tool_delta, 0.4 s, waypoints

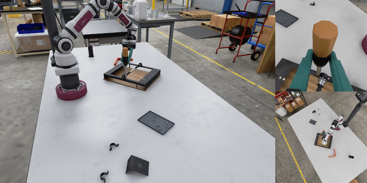R -66 405 1029, -15 56 -81, -98 0 19, 30. Camera 575, 1 52 86, 100 -1 0

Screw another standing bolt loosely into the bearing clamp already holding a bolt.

R501499501500499500470
